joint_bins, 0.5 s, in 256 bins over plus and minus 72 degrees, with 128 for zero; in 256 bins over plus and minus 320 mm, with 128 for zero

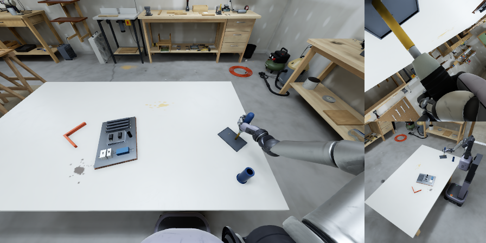R joints 131 58 -1 102 -72 45 -95, 569 -341 905, 94 -33 -8, 31 93 -18, 0, tips 14 55 98, 17 60 105, 4 32 102, -10 44 100. Torso joints 737. Base. Head 0 50. Camera 128 -2 1406, 65 0 -76, 0 -100 0

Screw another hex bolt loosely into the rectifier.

130 128 127 129 128 127 128 0 128 128 128 128 128 128 128 128 128 128 128 128 128 128 128 128 128 128
